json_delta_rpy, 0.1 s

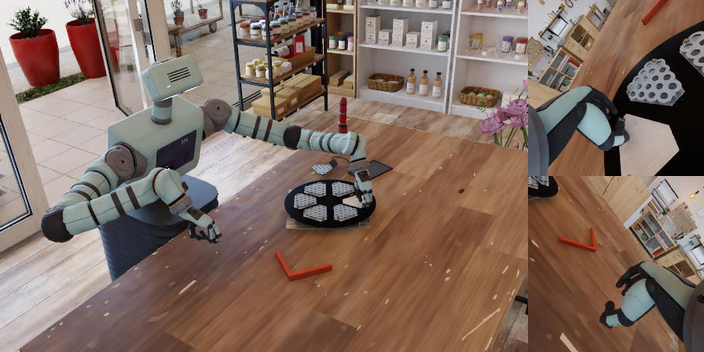R 504 -259 147, 0 0 -100, 98 18 0, 18, tips 14 18 91, 14 60 92, 5 36 62. L 700 288 36, -2 2 -100, -83 55 3, 7, tips 15 -25 90, 15 -54 92, 5 -36 62. Base. Camera 1402 -1101 1007, -55 68 -48, 80 59 -7

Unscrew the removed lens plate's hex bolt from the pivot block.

{"right": {"grip": 0.23}}
